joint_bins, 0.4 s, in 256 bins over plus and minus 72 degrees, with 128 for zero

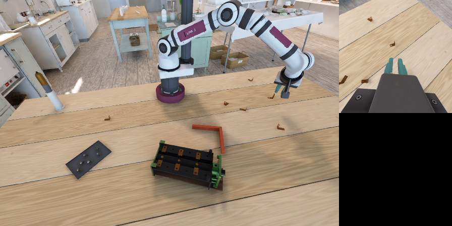R joints -47 56 67 21 75 -131, 252 479 114, -42 42 -80, 70 71 1, 13. Camera 762 -117 539, -74 10 -66, 17 98 -4

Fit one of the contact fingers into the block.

119 145 111 134 134 108 43
